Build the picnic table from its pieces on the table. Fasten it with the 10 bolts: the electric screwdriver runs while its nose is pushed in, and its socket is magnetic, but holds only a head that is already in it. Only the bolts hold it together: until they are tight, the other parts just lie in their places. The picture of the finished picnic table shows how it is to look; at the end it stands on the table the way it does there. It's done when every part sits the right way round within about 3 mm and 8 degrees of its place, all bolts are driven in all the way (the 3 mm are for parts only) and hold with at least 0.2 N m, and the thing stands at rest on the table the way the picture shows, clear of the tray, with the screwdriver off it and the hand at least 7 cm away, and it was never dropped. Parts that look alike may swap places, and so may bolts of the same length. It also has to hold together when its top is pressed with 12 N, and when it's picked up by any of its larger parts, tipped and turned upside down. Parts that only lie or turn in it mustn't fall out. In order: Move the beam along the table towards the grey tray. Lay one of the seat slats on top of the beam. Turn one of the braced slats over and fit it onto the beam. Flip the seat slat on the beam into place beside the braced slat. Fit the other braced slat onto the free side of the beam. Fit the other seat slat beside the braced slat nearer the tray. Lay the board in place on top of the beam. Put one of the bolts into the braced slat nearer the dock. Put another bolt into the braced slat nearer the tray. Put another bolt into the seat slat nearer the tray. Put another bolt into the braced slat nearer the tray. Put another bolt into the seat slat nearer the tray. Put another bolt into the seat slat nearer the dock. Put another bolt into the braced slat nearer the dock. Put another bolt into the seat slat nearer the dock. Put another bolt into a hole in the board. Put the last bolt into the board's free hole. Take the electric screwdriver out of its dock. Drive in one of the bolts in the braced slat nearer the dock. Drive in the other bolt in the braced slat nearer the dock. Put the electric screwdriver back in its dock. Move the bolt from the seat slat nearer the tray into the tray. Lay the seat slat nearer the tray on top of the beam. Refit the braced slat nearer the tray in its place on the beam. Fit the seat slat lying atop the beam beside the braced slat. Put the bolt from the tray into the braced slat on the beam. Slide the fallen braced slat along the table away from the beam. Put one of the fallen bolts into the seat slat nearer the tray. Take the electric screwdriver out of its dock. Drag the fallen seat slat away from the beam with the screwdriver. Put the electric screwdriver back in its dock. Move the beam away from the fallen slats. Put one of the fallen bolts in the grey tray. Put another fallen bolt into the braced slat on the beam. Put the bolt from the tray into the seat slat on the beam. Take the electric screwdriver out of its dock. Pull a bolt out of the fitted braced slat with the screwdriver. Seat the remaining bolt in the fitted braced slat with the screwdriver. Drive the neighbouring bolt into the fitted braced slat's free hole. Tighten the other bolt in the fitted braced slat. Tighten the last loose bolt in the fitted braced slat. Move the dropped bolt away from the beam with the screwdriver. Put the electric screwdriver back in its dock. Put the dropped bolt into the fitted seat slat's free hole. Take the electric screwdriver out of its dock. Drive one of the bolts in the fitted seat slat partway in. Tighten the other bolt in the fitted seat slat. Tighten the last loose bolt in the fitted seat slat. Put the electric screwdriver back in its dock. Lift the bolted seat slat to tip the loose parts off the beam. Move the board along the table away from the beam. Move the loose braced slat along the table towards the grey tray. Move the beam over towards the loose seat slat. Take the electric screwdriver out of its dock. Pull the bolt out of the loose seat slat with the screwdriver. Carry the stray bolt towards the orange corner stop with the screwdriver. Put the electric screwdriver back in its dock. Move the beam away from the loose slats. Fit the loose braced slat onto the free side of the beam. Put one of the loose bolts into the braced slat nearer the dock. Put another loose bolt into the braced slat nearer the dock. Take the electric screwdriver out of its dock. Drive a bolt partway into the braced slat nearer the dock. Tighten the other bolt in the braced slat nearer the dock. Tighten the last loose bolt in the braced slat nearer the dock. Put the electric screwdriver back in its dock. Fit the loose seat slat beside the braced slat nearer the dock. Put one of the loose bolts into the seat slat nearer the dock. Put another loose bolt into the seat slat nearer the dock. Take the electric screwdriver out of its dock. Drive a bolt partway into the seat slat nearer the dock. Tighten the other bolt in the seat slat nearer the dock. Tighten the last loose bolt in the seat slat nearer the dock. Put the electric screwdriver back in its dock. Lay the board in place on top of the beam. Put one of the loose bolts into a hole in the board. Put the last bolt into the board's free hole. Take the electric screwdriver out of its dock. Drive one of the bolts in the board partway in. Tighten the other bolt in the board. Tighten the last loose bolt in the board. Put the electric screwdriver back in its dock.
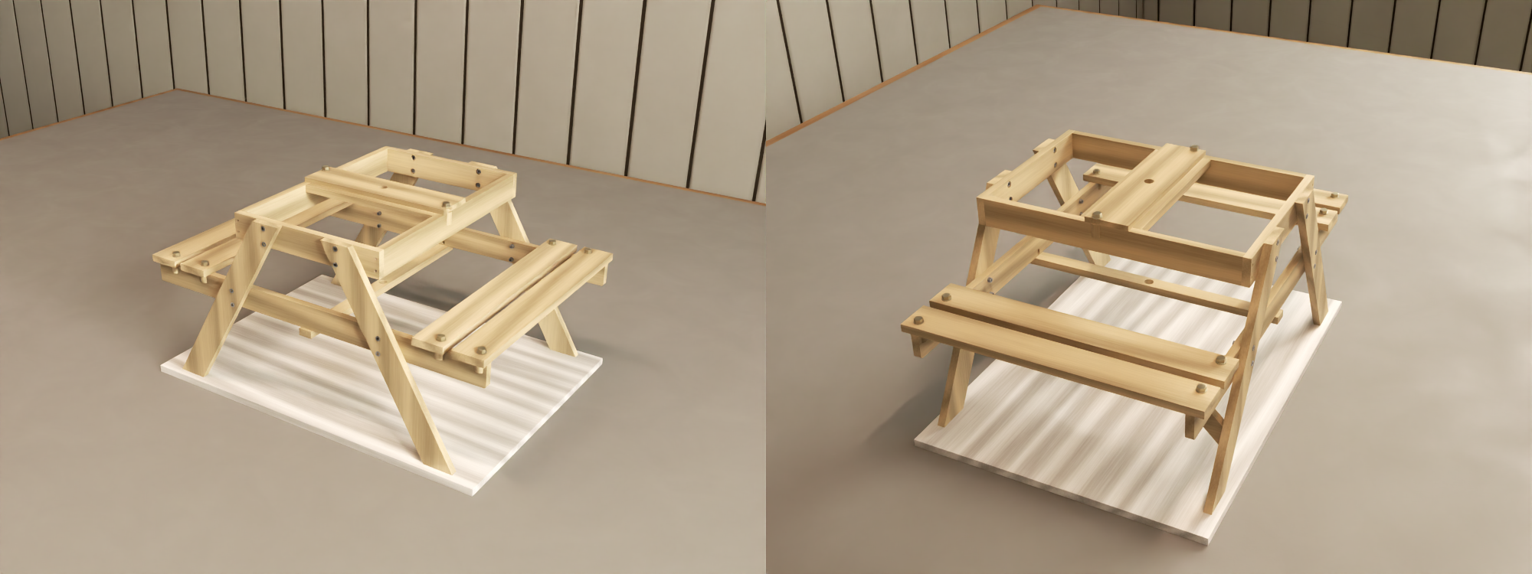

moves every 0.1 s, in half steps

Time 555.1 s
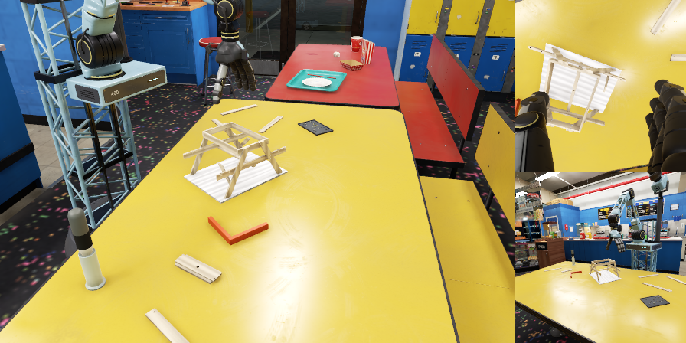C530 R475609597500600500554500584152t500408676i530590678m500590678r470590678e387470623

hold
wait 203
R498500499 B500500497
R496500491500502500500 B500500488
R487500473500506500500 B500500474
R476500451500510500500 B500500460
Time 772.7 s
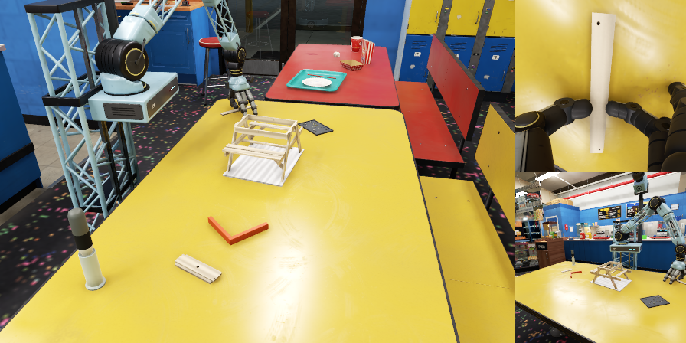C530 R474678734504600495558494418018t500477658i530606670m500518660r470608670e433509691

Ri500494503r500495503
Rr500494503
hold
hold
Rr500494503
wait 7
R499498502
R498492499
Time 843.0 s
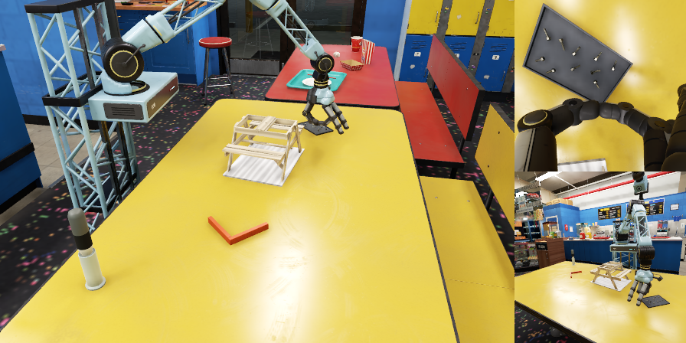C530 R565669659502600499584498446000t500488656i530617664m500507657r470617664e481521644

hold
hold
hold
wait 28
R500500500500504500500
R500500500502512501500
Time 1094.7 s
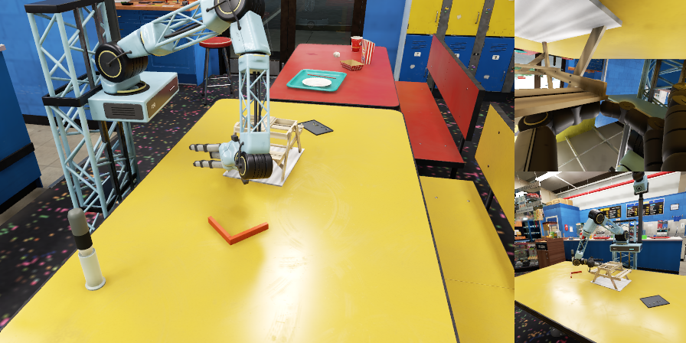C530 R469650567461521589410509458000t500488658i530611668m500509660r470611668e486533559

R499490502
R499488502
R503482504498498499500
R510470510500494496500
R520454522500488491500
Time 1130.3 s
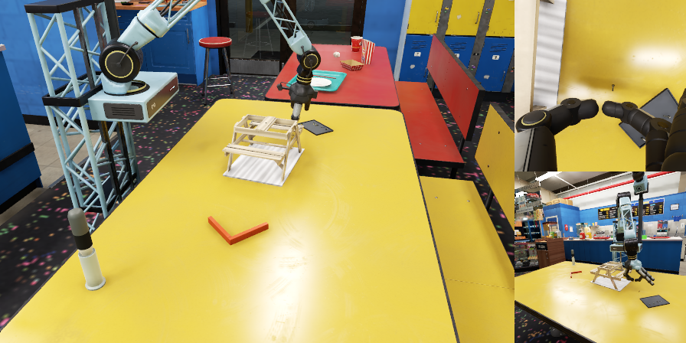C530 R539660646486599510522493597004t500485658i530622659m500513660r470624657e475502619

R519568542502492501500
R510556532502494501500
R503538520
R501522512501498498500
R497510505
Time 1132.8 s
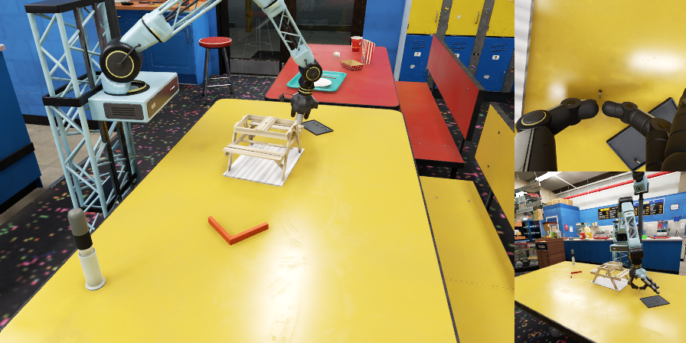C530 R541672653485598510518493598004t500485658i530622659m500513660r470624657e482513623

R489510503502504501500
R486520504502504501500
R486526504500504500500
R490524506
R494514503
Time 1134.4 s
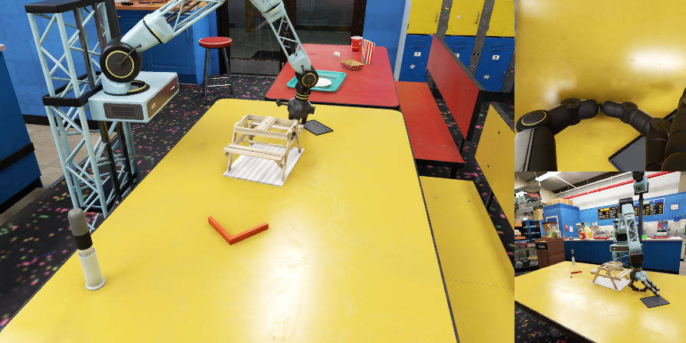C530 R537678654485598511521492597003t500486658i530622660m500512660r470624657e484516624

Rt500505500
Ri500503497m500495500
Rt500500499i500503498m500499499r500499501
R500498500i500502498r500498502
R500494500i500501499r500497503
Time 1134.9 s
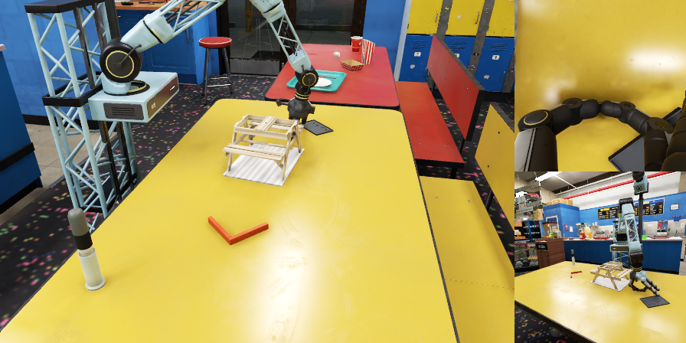C530 R537678654485598511521492597000t500487658i530623659m500510661r470624658e484515624

R503486499i500498502r500496503
R508482498i500497503e494490503
R513480498i500498502
R515482497i500499500r500500501
R511488497i500501499
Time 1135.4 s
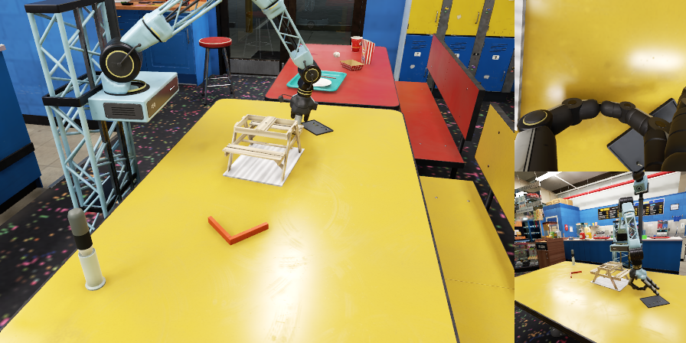C530 R540673653485598511521492597000t500487658i530619662m500510660r470620661e483514624

hold
R500500500
hold
Rr500501499
hold
hold
Rr500499501
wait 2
Rr500501499
Rr500502498
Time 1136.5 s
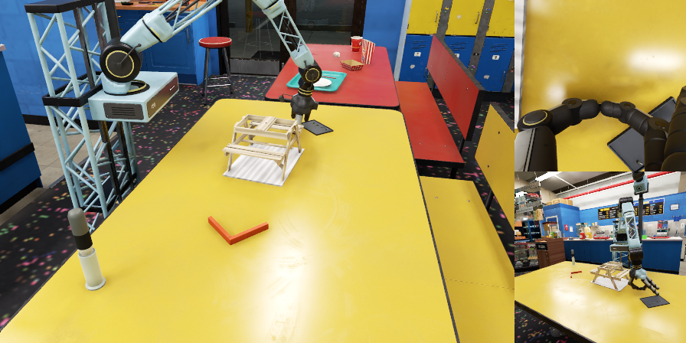C530 R540673653485598511521492597000t500487658i530619662m500510660r470620662e483514624

hold
Rr500499500
Rr500498501
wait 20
R500498500t500501499i500502498m500498499r500499501
R502494501i500500499r500497503
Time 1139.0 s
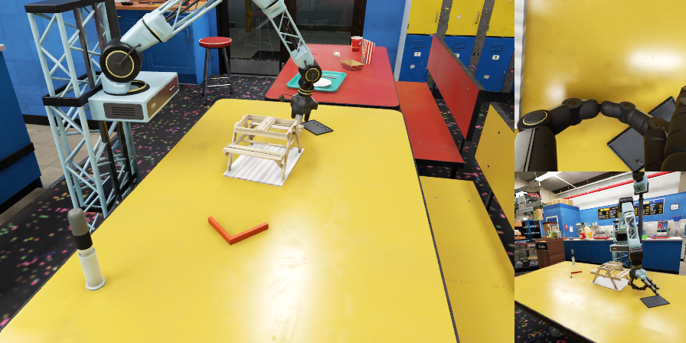C530 R540673653485598511521492597000t500487658i530619662m500510660r470618662e483513624

R504490505500498500500t500502499i500499500r500496503
R512486516500492500500r500494504
R521486529500486500500i500502498r500495504
R530488541497480501500i500503497m500497499r500497503
R538492552496474500500r500498502
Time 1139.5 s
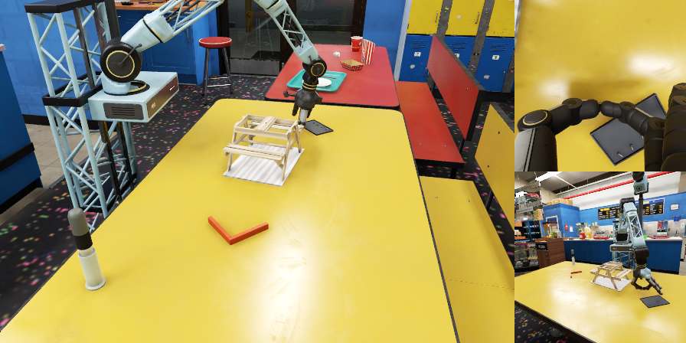C530 R546669660484598508509493599000t500487658i530612668m500510660r470613667e483515627

R544496562496468498500
R546498563498468499500i500505496r500500499
R543500559497472501500r500500499
R536502551498476499500r500499500
R525508538498482499500
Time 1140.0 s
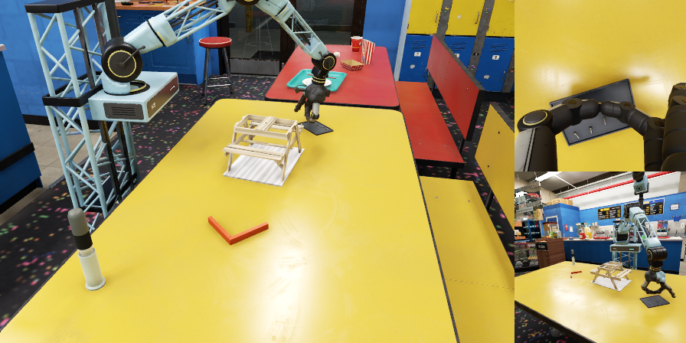C530 R556669675482598502484495599000t500487658i530612668m500510660r470611667e487527636

R515512522498488499500
R509514509
R503512504
R502504501501500498500
R500500500
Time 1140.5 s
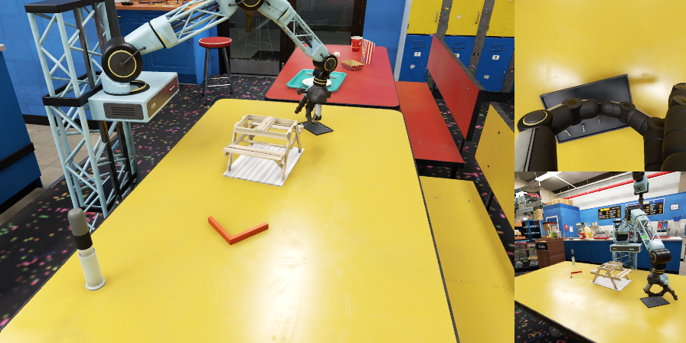C530 R558672678483598500479496598000t500487658i530612668m500510660r470610668e489531639

hold
hold
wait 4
R500504500t500501499i500505496m500498499r500501500
R498510499i500506495r500502499
R498518499i500507495m500499499r500503498
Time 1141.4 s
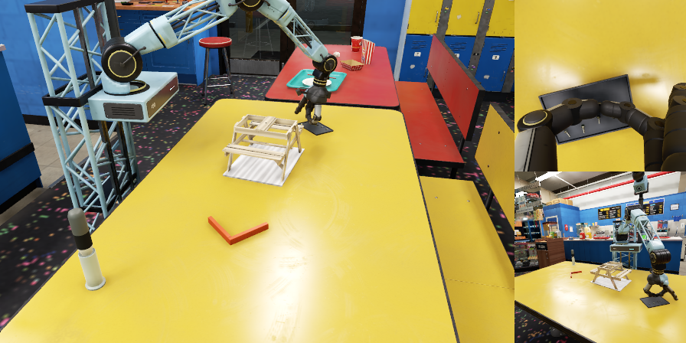C530 R558673678483599500479496598000t500487658i530612667m500510660r470612667e489532639

R498522499i500507494r500503498e503514511
R500520500i500507494r500504497
R500512500t500501500i500505496
R500506500i500502498r500501500
Rt500499500i500500501m500500501r500498502
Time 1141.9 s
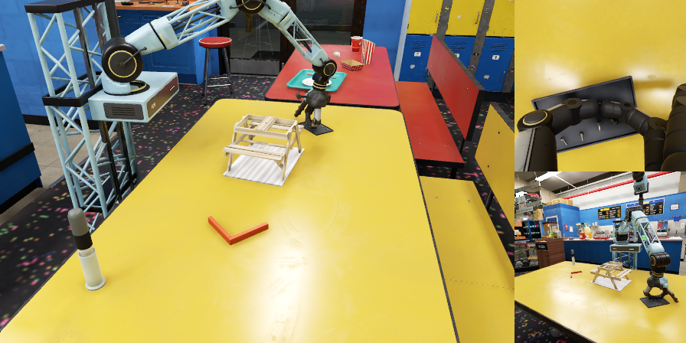C530 R558677678483599500479496598000t500487658i530615665m500510660r470616664e490534640

R500500500m500501500r500498502
Rr500500499
Rt500498500m500502500r500500499
Rt500499500r500500499
Rr500497502
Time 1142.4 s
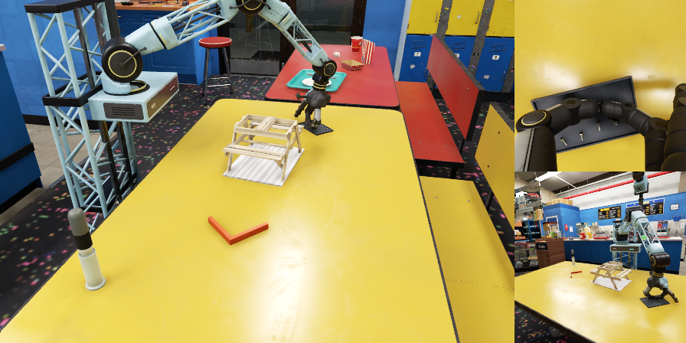C530 R558677678483599500479496598003t500485658i530614666m500512660r470616664e490534640

hold
R500494500
R500486500
R504476500i500501499r500499501
R511468501i500506496m500501500r500505496
R512470502i500508493r500508494
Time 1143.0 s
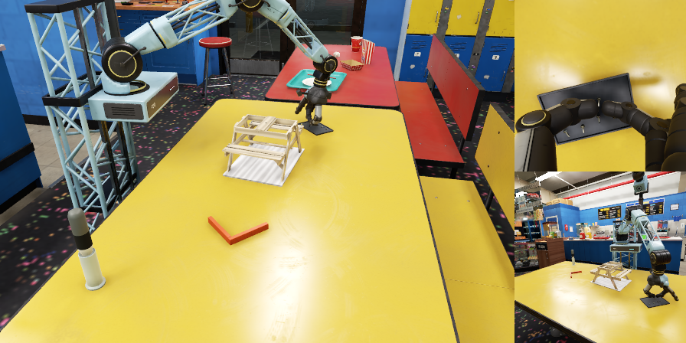C530 R559672678483599500479496598003t500485658i530615665m500512660r470614665e489532640

R510478503i500508493r500509493
R506488501r500507495
hold
R500500500r500502498
Ri500505496
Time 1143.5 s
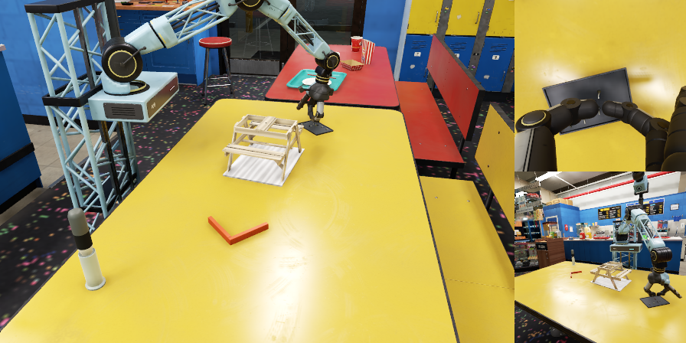C530 R561669678483599500479496598004t500485658i530619662m500513661r470624658e489531640

hold
Ri500505496
hold
hold
hold
Ri500502498
hold
hold
Ri500503497
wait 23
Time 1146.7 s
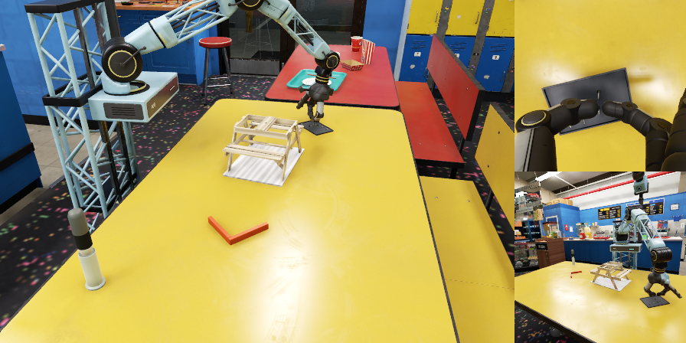C530 R561669678483599500479496598004t500485658i530622659m500513661r470624657e489531640

R500498500498508499500
R500498500497518501500
R498498499493532501500
R497500496490546502500
R496498498488558501500
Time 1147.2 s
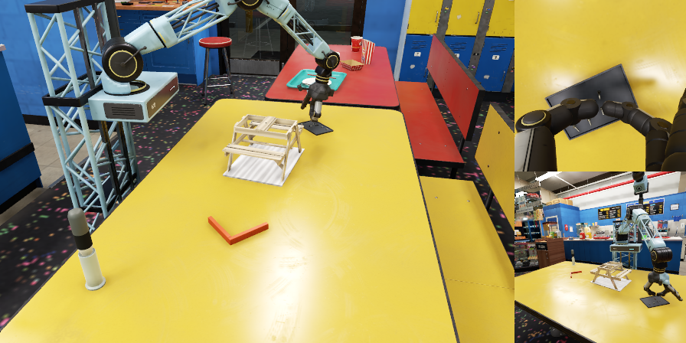C530 R561669678482598499502501600004t500485658i530622659m500513661r470624657e488531643

R496498498487564500500
R496498498487564500500
R496498500487564500500
R496498498487564500500
R496498498488562498500
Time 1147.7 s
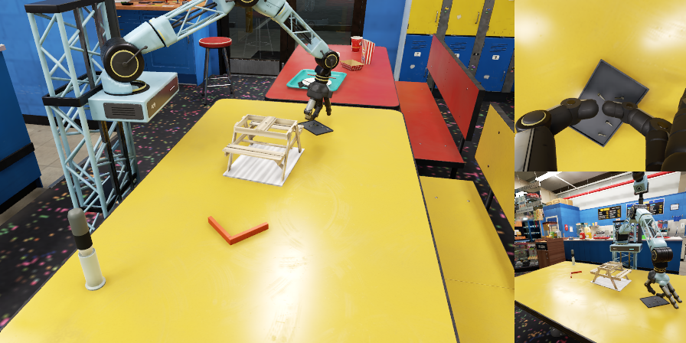C530 R560669678482598498559513580004t500485658i530622659m500513661r470624657e485531650

R498498499488562498500e484500534
R498496499488564498500
R497496501486564497500
R496498498486562497500
R496498500488562498500
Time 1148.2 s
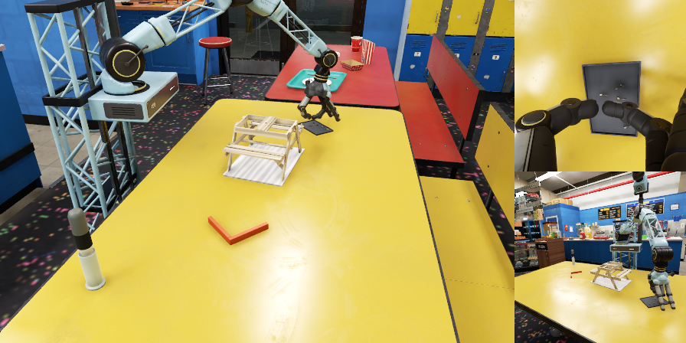C530 R559668677483598496594518530004t500485658i530622659m500513661r470624657e481531658

R496498498488564498500
R497498496488564498500
R495498497487564495500
R496498500487564495500
R496498500488562496500
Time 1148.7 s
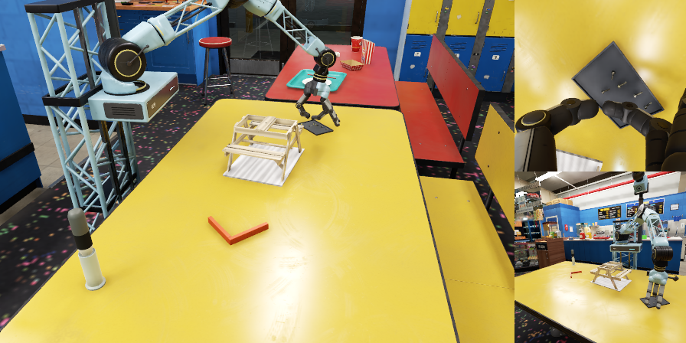C530 R558668677483598495595515474004t500485658i530622659m500513661r470624657e477532665

R498498499488562496500e484510530
R496498498487564495500
R496496500487564495500
R496496498489562494500
R499500497489562494500
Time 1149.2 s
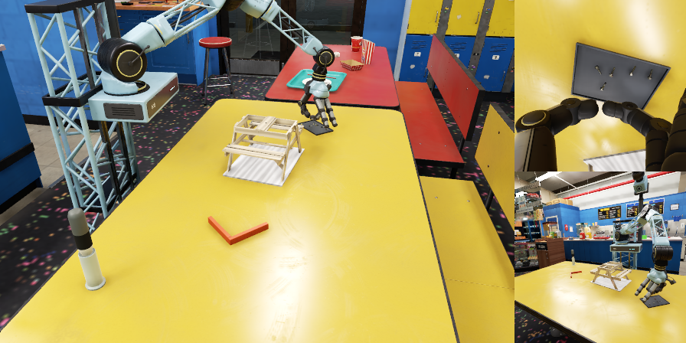C530 R557667677484599494559505419004t500485658i530622659m500513661r470624657e473534672

R498502499489560494500
R498506499491548495500
R498510499495536497500
R498512499496522498500
R500510500498510499500
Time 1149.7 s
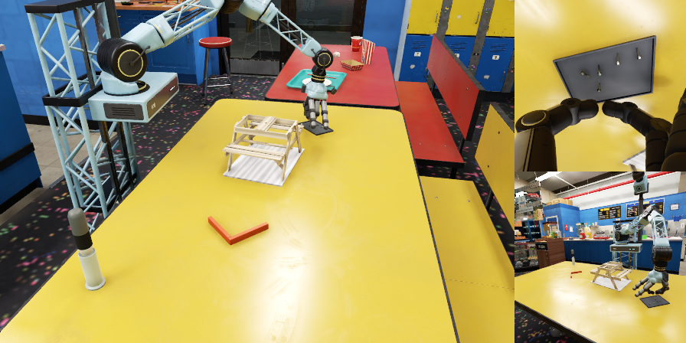C530 R557669677485599493522497402004t500485658i530622659m500513661r470624657e471537677

R500504500
R501502498
hold
hold
hold
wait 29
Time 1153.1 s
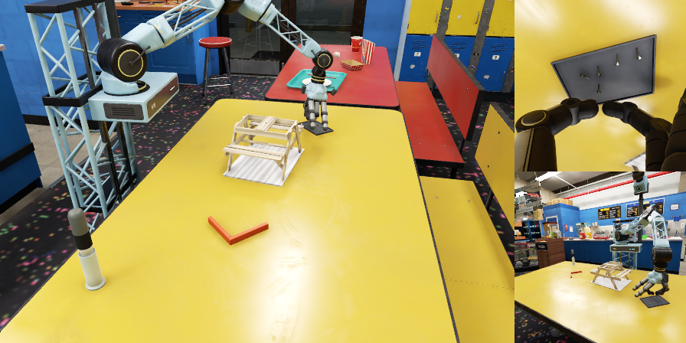C530 R557670677485599493521497402004t500485658i530622659m500513661r470624657e471538677

R502506501
R505516503
R505526503499498502500
R504530502
R502524501e503520506
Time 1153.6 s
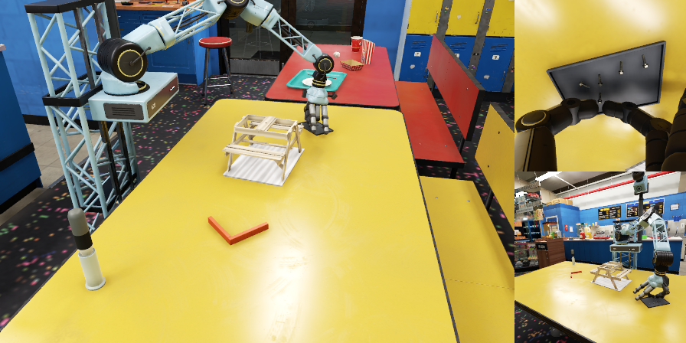C530 R558675677484598493521496402004t500485658i530622659m500513661r470624657e473542677

R500516500
R500508500
R501502498
hold
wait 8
Rt500502500i500502498m500497499
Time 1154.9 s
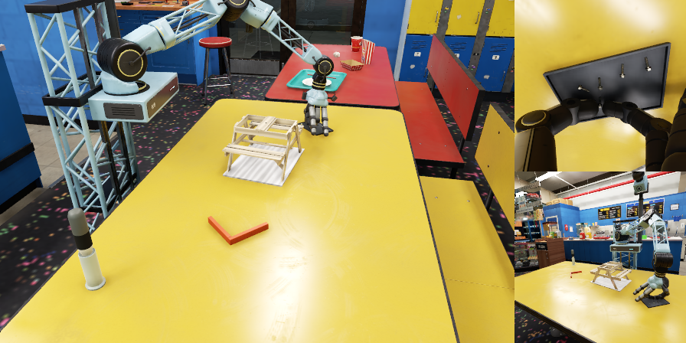C530 R558677677484598493521496402004t500485658i530622659m500513661r470624657e474544678

Rt500505500m500494499
hold
R500496500t500504500m500496500
R498490499t500500499i500502498m500499499r500499501
R498484499r500497503
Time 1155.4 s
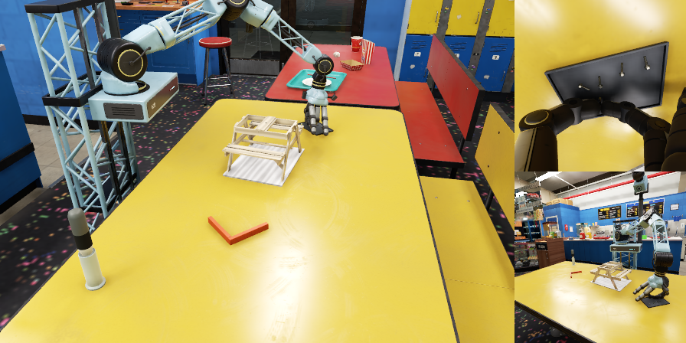C530 R558676677484598493521496402000t500487659i530621661m500510661r470624657e473543678

R500480500i500501499r500496503
R500480500r500496503
R500482500
Ri500502498r500499501
R503496499
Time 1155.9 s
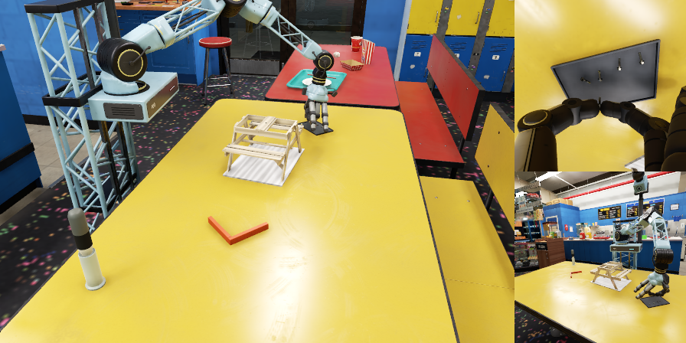C530 R558672677484598493521496402000t500487658i530619662m500510660r470620661e472540677

hold
hold
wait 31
R498496499t500501499i500503497m500498499r500498501
R497486496i500501499r500496503
R494470490501504503500t500502499i500501499m500497499r500495504
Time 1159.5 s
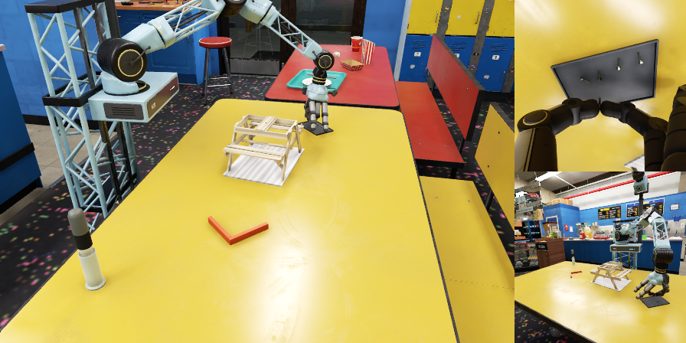C530 R558670677484598493521496402000t500487658i530616664m500510660r470617662e472539677

R485450481502508505500i500501499
R477434472502510510500r500495504
R471422464501514512500
R466418457501516514500i500503498e487448477
R462418452502516517500r500498501
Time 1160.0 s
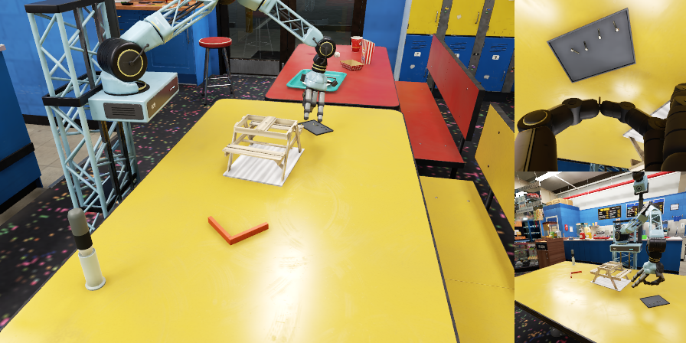C530 R552653669476597496511499401000t500487658i530613666m500510660r470612667e469526672

R458424448501518519500
R456432442503520520500
R452440438505522521500
R448444431506524523500
R445452430505524525500
